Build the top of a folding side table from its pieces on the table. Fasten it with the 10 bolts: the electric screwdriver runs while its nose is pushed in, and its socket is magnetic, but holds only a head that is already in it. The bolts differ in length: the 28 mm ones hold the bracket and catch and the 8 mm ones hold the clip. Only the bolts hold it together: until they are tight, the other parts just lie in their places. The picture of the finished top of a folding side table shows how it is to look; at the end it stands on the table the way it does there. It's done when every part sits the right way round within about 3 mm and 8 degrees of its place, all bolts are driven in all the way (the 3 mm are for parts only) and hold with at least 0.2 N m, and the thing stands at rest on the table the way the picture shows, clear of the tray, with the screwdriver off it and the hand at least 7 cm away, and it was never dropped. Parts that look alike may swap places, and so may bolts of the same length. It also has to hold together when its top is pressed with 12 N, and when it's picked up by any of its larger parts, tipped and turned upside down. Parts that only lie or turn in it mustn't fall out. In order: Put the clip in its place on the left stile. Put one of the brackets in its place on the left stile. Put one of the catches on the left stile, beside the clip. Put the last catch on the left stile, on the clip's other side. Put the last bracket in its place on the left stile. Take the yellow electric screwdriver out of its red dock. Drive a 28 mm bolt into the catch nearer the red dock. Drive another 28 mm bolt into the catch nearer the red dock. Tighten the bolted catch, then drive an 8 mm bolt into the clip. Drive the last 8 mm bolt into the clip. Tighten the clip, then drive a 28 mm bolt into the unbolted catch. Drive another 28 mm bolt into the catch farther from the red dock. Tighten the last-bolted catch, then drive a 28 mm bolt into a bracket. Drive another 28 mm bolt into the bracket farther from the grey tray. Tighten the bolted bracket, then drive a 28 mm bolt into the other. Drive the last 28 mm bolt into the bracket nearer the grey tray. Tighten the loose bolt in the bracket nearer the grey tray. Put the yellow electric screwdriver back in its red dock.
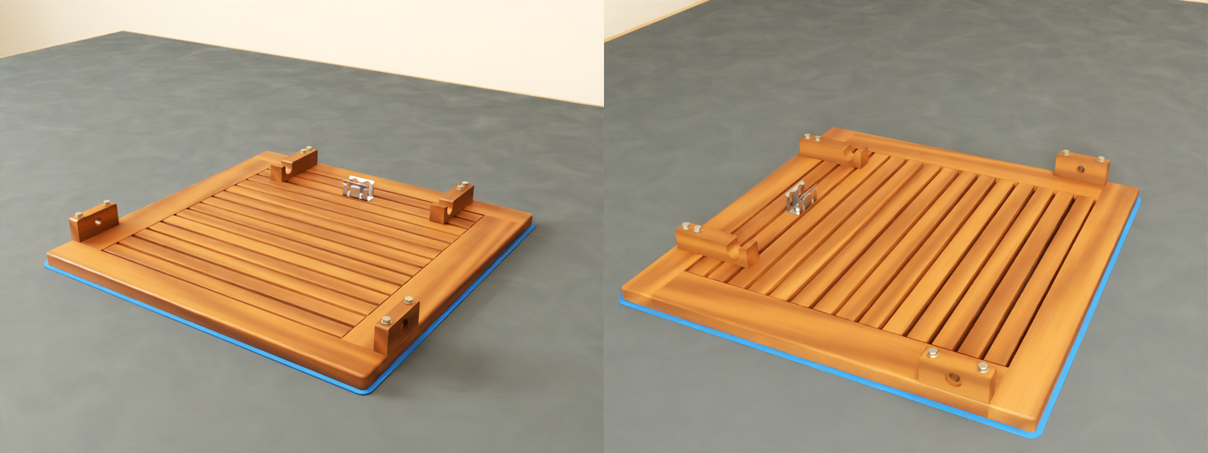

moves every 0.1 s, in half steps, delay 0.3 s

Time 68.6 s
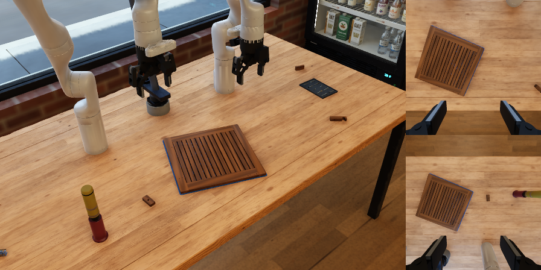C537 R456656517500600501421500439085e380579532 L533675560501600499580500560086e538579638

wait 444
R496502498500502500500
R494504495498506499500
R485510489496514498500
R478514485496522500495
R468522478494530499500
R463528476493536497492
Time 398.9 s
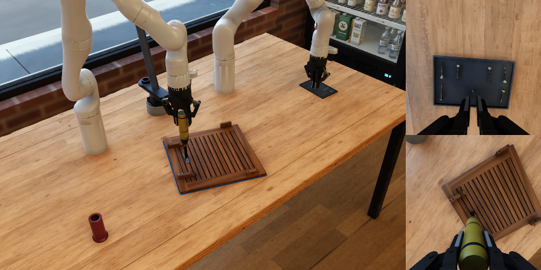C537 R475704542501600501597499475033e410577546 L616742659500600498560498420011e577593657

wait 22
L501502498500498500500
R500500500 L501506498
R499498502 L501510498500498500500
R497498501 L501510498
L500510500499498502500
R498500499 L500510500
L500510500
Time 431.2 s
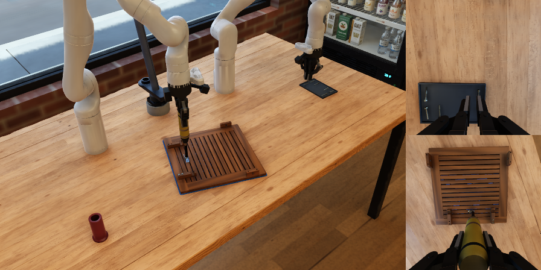C537 R474700539501600499523499403033e410576555 L611737668497600500444498583011e575598704

hold
hold
hold
hold
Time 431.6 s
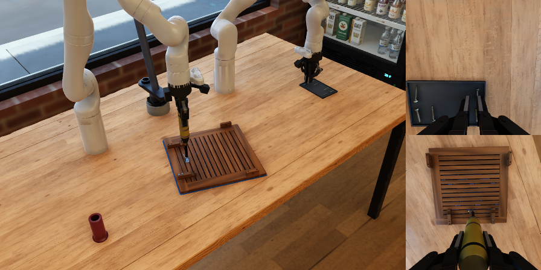C537 R474700539501600499523499403033e410576555 L613742671501600503445498583011e578599702

hold
hold
hold
hold
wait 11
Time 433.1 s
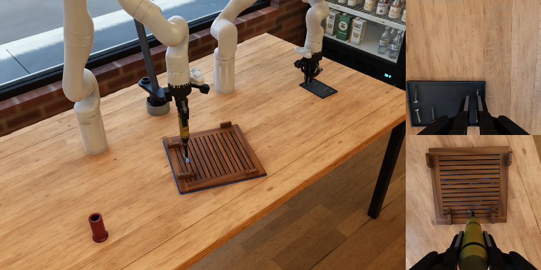C537 R474700539501600499523499403033e410576555 L613742671501600503445498583011e578599702

hold
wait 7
R502500501 L500504500
R502502501 L501508498
R499506502 L501510498
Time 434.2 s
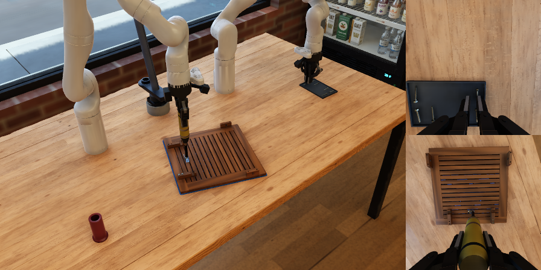C537 R474700539501600499523499403033e410576555 L613742671501600503445498583011e578599702

R499510502 L501510498
R499510502 L500508500
R500508500 L501506498
R498506499 L504504497
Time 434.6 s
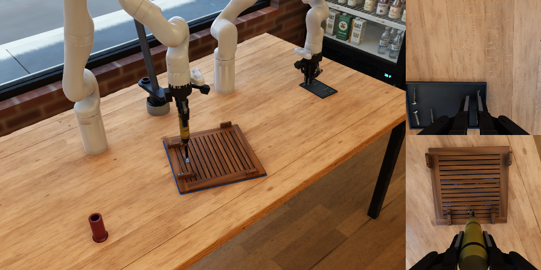C537 R475700539501600499523499403033e410576555 L613743670500600503445498583011e579600702

L504504495
R499500502 L503502493
L504502491
L506502487
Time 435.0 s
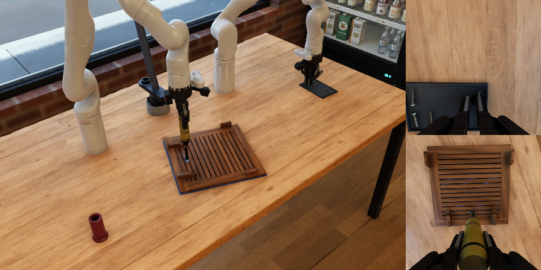C537 R474703539501600499523499403033e412576555 L613744670501600503445498583011e580600701

L507502490
L506498492
L504494495
L502492496
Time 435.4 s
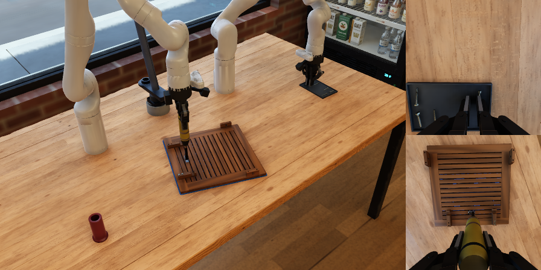C537 R474703539501600499523499403033e412576555 L614744669501600503445498583011e581601700

L503490499
hold
hold
hold
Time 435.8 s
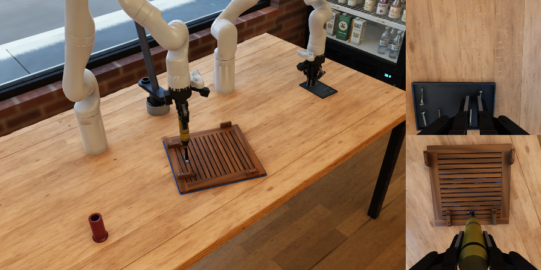C537 R474703539501600499523499403033e412576555 L615743667500600503445498583011e581601700

hold
L498500499
hold
hold
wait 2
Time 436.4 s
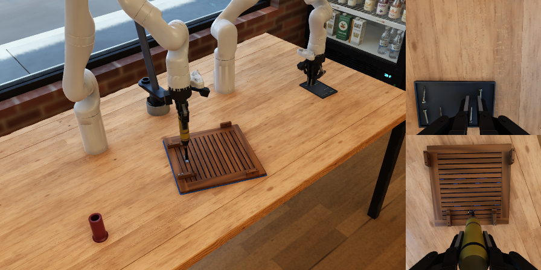C537 R474703539501600499523499403033e412576555 L615743667501600503445498583011e580600700

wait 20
L499500502
R501502498 L497500507
R501504498 L492500512500498500500
R500504500 L491502514
L490506511
R502500501 L494512508
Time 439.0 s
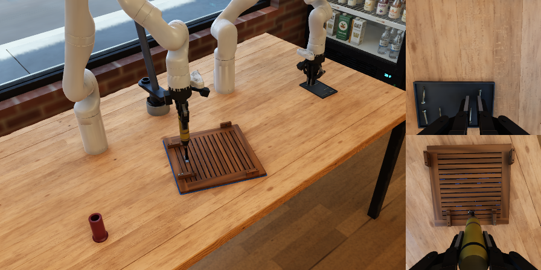C537 R474703539501600499523499403033e412576555 L615743668501600503445498583011e580600700

L496514503
R500500500500500500500 L500510500
L498506499
hold
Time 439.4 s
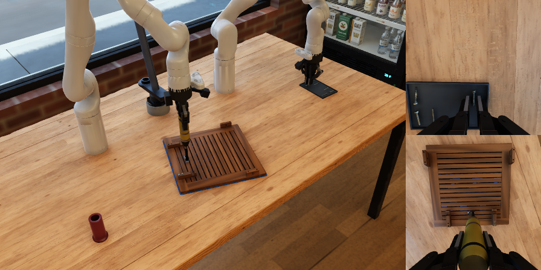C537 R474704539501600499523499403033e412577555 L613744670501600503444498583011e580600701

hold
hold
hold
hold
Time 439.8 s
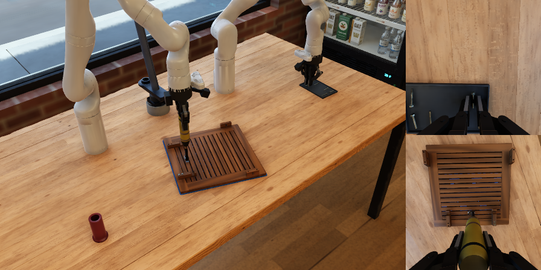C537 R474704539501600499523499403033e412577555 L613745670501600503444498583011e580601701

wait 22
R500502500 L500502500500500500489
R501504498 L498504499
R499508497
R500510500
R500512500 L499504502
hold
L499506502
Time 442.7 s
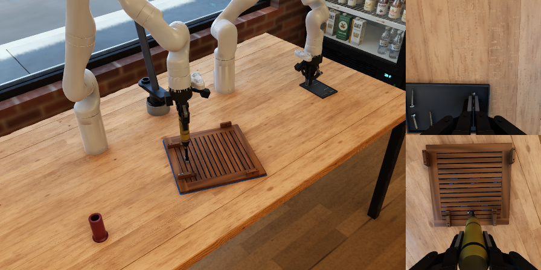C537 R475704539501600499523499403033e413577554 L613745670501600503444498583002e580600700

R498508499 L499504502
L499502502
L499498502
R500508500 L500490500
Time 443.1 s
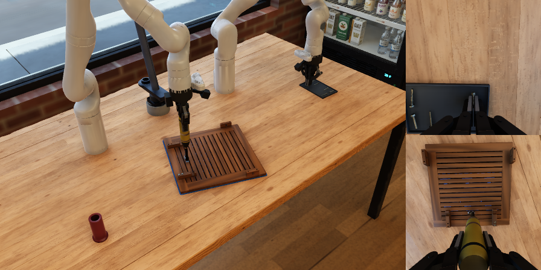C537 R475705539500600499523499403033e413577554 L613745670501600503444498583002e580601701

L503476499
R502508501 L503466499
L501464503
L499468502
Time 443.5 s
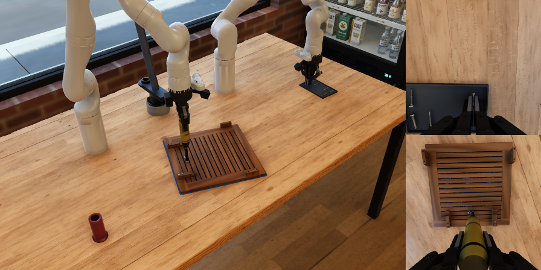C537 R474705539501600499523499403033e413577554 L613745670501600503444498583002e580600701

R500508500 L499474502
L498484499
R500510500 L500492500
hold
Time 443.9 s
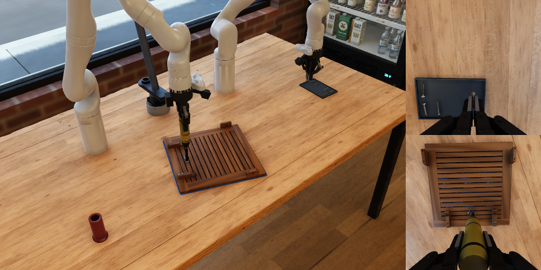C537 R475705539500600499523499403033e414577554 L613737670501600503444498583002e575596702

hold
R500510500
hold
hold
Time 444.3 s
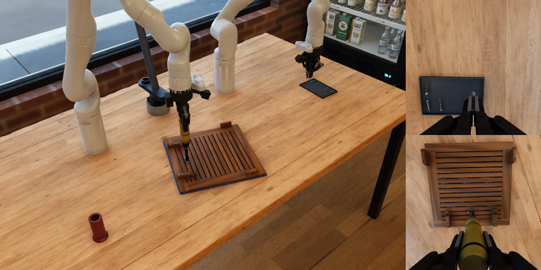C537 R475705539500600499523499403033e414577554 L613735670501600503444498583002e573595702

hold
R500510500
hold
hold
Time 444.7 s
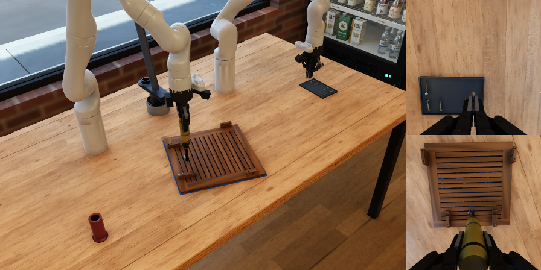C537 R475705539500600499523499403033e414577554 L613735670501600503444498583002e573595702

R500510500
hold
hold
hold
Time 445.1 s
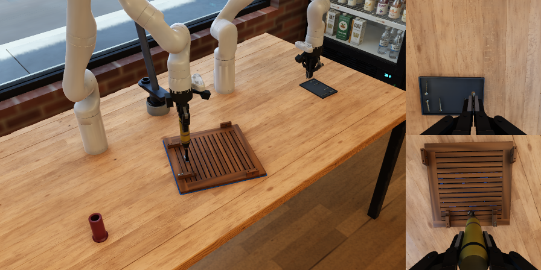C537 R475706539500600499523499403033e414577554 L613735670501600503444498583002e573595702

hold
hold
hold
hold
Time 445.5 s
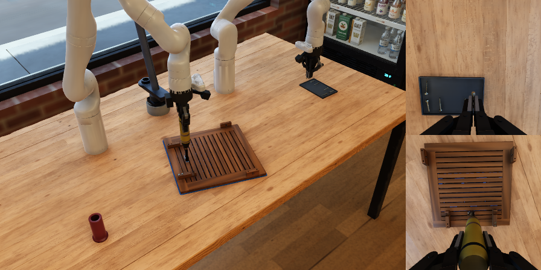C537 R475706539500600499523499403033e414577554 L613735670501600503444498583002e573595702

hold
hold
hold
hold
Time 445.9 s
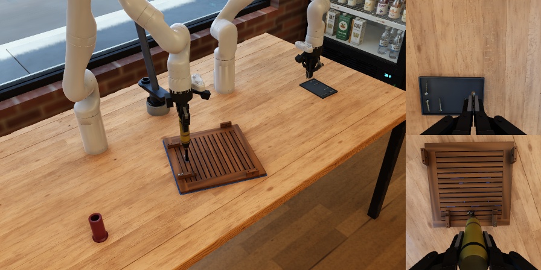C537 R475706539500600499523499403033e414577554 L613735670501600503444498583002e573595702

hold
hold
hold
hold
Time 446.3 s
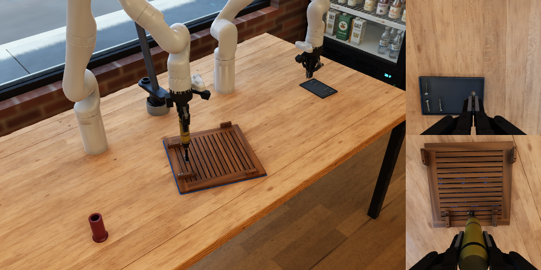C537 R475706539500600499523499403033e414577554 L613735670501600503444498583002e573595702

hold
hold
hold
hold
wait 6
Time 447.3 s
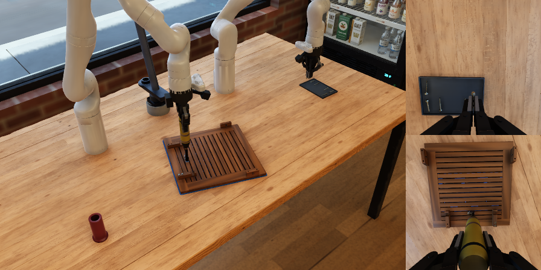C537 R475706539500600499523499403033e414577554 L613735670501600503444498583002e573595702

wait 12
L500498500
R500502500 L499492497
R500494500 L494484490498500504500
R501486498 L483476476494498508500e491500514
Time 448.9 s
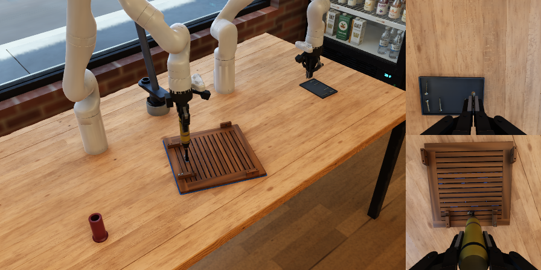C537 R475706539500600499523499403033e414577554 L613735670501600503444498583002e573595702

R501480498 L471472459490498511500
R501470498 L454472438487498518500
R501468503 L442476426484498524500
R499476506 L436486421482498525500
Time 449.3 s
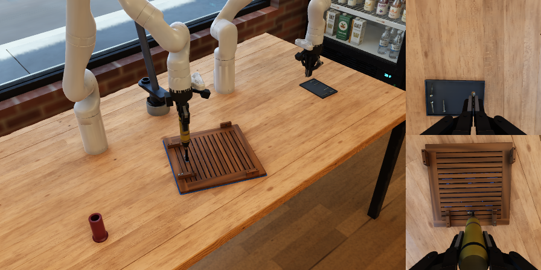C537 R475704539501600499523499403033e413577554 L610731667497600500443499582002e571595703

R499482511 L435494418480498524500
R498492514 L435500414479498525500
R499500517 L436500412481498526500
R499504511 L433500413481498526500
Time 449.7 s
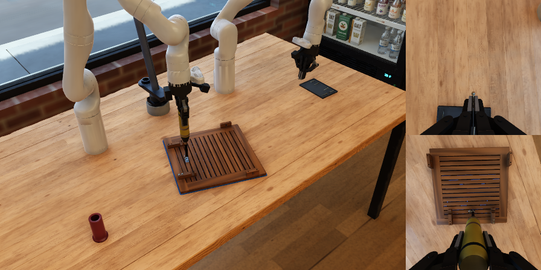C537 R475699540501600499523499403033e410576556 L599727652483598489442499582002e572596704

R500504504 L432500415481498526500
L433500413481498526500
R500500500 L433498413481498526500
L433498417481498526500
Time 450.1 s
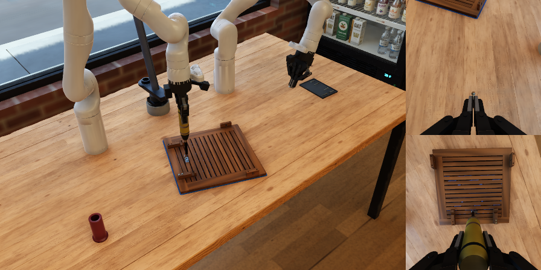C537 R474699542501600499523499403033e409575557 L585727634466591476441499581002e580602705

L434500420481498526500
L437502414482498525500
L436502412482498525500
L430504414482498525500
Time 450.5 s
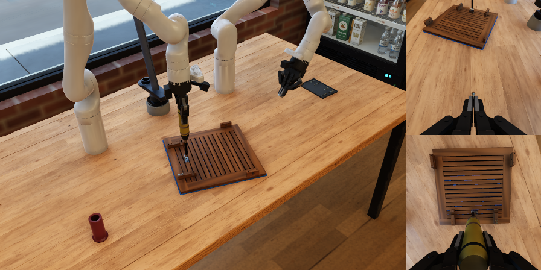C537 R474700542501600499523499403033e409576557 L571727616451580465440499580002e591612704

L430504420482498525500
L436500425483498523500
L449496436484498519500
L462494453490498513500
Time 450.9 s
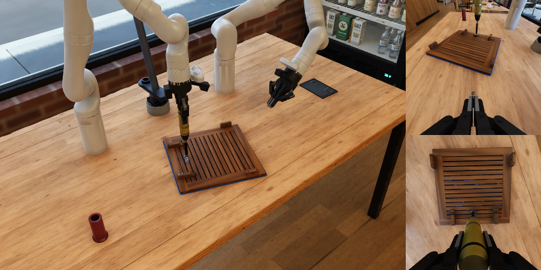C537 R474700542501600499523499403033e410576557 L557727598438564455440498580002e603627699

L475490468494498508500
L486488482
L493490492
hold
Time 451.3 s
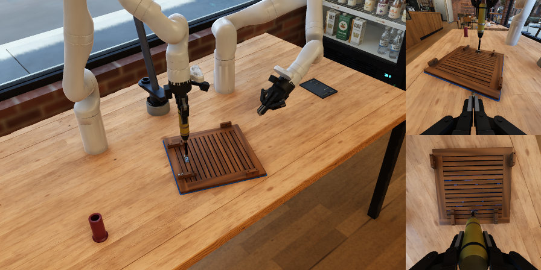C537 R474700542501600499523499403033e410576557 L547726586431552449439497580002e612643694

hold
hold
hold
hold
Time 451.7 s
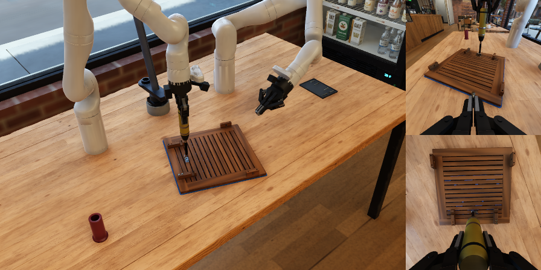C537 R474700542501600499523499403033e410576557 L545725584431551449439498579002e612643692

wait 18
R498500499
R497502501
R496506500
R497508501
R497510501
R499512502
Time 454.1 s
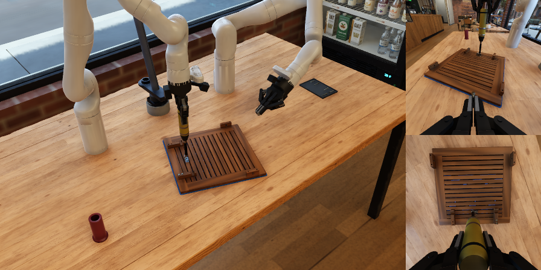C537 R474700542501600499523499403033e410576557 L545725585431551449439498579002e612643692

R499512502
R500510500
R500504500
R500502500
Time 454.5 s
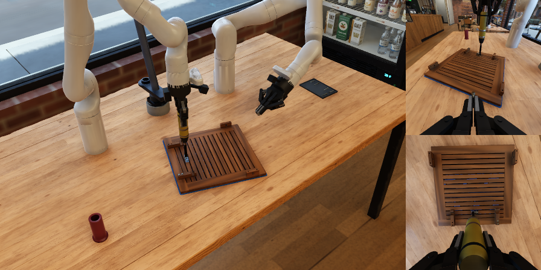C537 R474703543501600499523499403033e410576556 L545725585431551449439498579002e612643692

hold
hold
hold
hold
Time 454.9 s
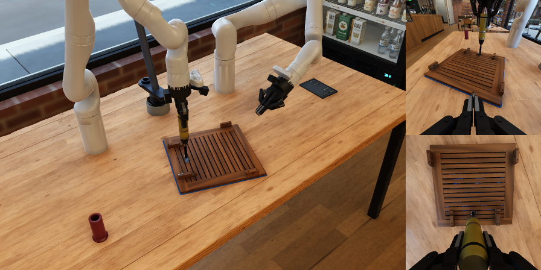C537 R474704543501600499523499403033e411576556 L545725585431551449439498579002e612643692

hold
hold
hold
hold
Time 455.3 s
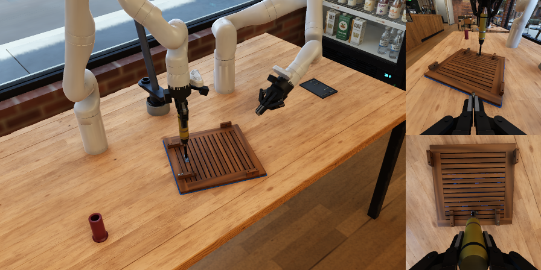C537 R474704543501600499523499403033e411576556 L545725585431551449439498579002e612643692

hold
hold
R500498500500500500500
hold
